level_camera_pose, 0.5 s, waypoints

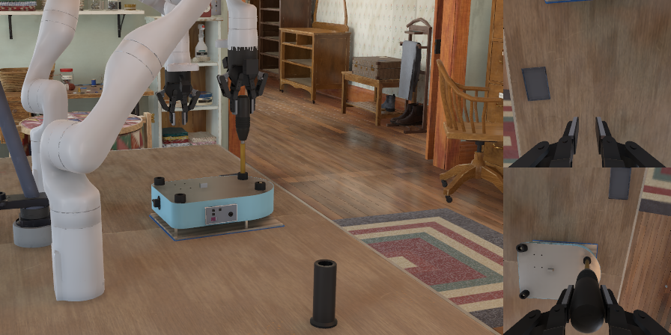R -21 283 1844, 0 100 1, 89 0 46, 37. L -212 363 2126, 0 100 0, -94 0 -34, 24. Camera 565, 0 24 97, 100 -1 0
R495571711500600501589500546037 L447591781500600500406500466024

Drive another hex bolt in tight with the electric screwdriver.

R495574711500600500589500546027
